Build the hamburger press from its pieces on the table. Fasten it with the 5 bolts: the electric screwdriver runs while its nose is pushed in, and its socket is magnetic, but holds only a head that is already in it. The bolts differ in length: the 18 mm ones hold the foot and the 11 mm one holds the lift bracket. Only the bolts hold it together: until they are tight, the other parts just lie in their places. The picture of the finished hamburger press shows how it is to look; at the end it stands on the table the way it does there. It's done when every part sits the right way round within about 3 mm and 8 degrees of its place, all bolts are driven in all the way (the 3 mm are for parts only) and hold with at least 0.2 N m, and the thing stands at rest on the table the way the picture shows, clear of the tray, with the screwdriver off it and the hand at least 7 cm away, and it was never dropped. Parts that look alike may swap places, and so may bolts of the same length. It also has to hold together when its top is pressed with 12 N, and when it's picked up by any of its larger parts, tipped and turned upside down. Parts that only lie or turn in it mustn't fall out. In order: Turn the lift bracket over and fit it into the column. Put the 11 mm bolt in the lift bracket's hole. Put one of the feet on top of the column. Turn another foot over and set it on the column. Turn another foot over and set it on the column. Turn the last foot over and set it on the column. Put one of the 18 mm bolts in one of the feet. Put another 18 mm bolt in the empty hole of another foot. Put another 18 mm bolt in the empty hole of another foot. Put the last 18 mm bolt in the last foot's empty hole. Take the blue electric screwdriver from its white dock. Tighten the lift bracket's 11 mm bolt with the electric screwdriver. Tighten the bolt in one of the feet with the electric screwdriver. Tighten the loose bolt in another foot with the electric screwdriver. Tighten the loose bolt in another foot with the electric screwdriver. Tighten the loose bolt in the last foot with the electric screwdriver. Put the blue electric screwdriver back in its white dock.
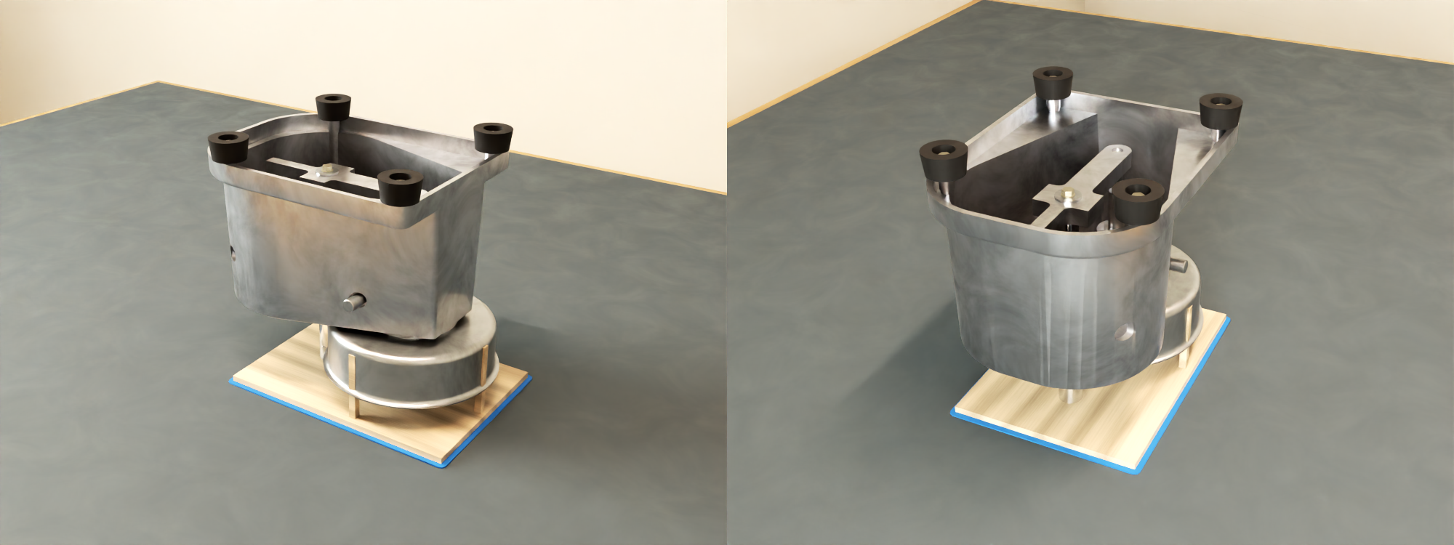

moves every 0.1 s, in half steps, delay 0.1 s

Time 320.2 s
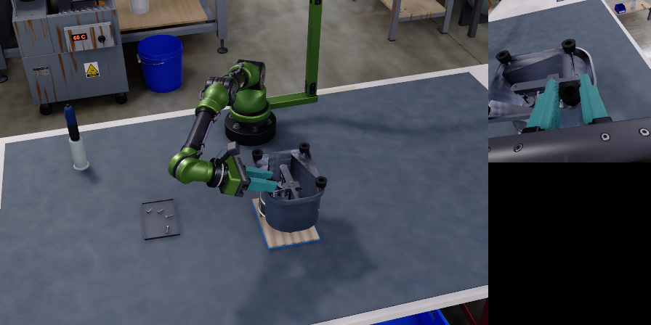C538 R513746541589539523524500403028e481719604

R501512502
R502506500
R500506500
R500506500
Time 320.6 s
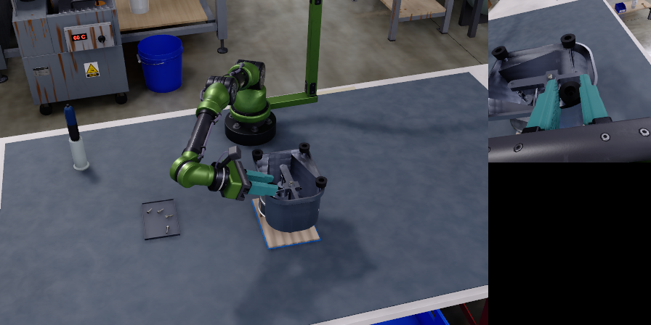C538 R514749542589539523524500403028e481718604

R500506500500500500514
R500504500500500500511
hold
hold
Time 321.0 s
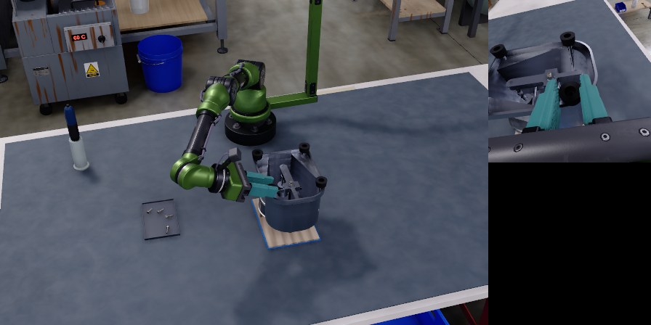C538 R514750542589539523524500403028e481719604

hold
hold
hold
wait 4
Re491502502
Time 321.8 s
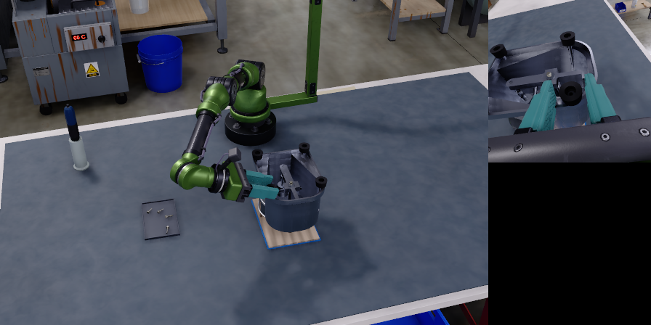C538 R514750542589539523524500403039e481719604

hold
hold
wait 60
R500498500
R500486500
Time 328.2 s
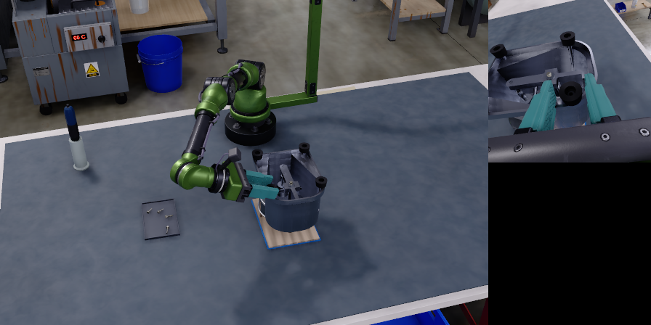C538 R514750542589539523525500403039e480719604

R500470500
R487456503492496506500
R469450507480492514500
R442464517471488520500
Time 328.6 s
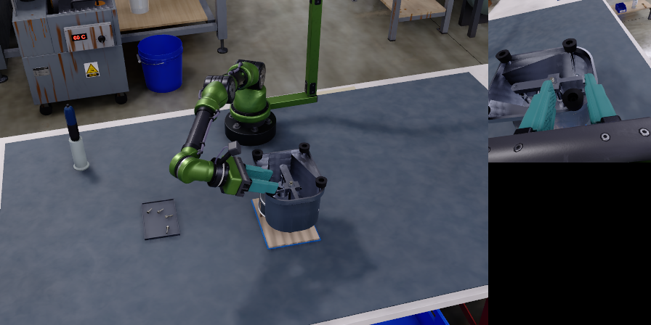C538 R513744542588541523526498403039e480718605

R414484524466484522485
R400508531465480526500
R399526535464478528500
R401538533466476529500
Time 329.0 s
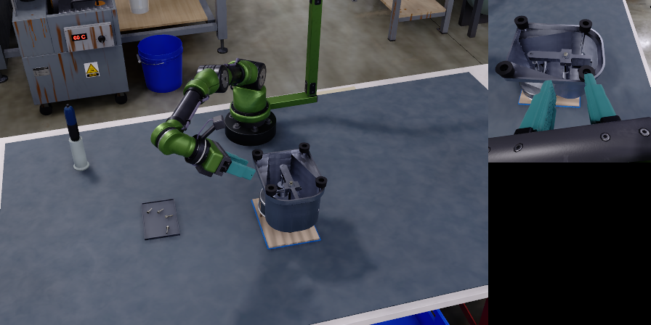C538 R496740547577560519538480410032e475711610

R402544530468474529500
R401552525468472529500
R399560525470470530500
R406570524474468531500
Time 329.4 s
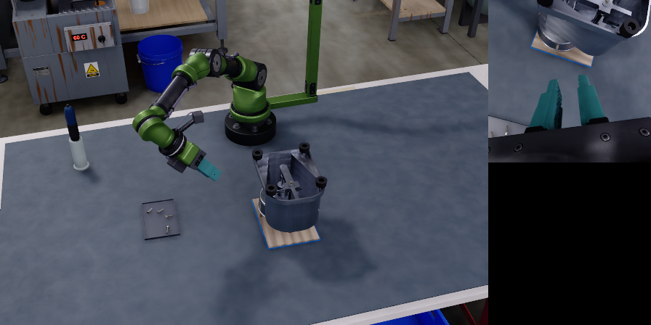C538 R474750553559580515560469426024e470703617

R412574522475468533500
R423578520475468533500
R431582520478468532500
R442590517482466533500
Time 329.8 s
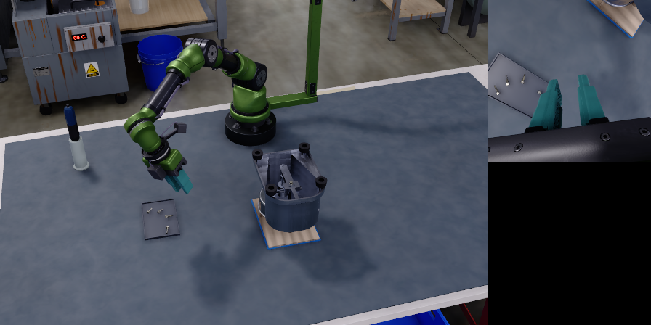C538 R455766558535593509582474449024e468699622

R448598512484466533500
R465590510487470530500
R479574509489474526500
R491552504493480521500
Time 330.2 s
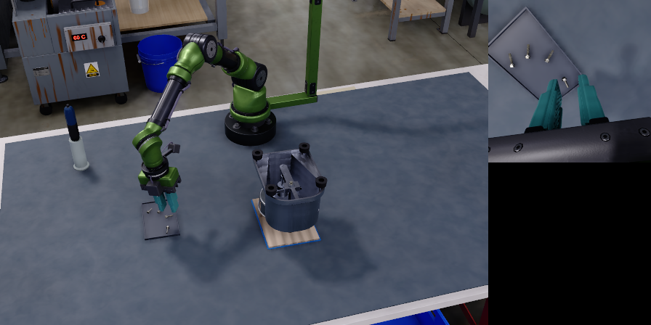C538 R444786561512599503596489473024e468697624

R494534499497486514500
R499518498498492508500
hold
hold
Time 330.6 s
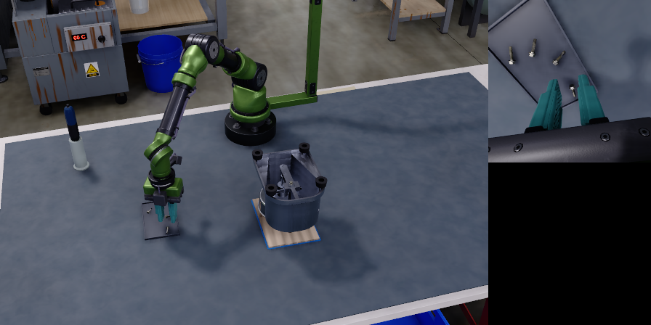C538 R443795562501600500599499485024e469697623

hold
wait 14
R500500500500500500492
R498508500500496500500
R499520498500490500500
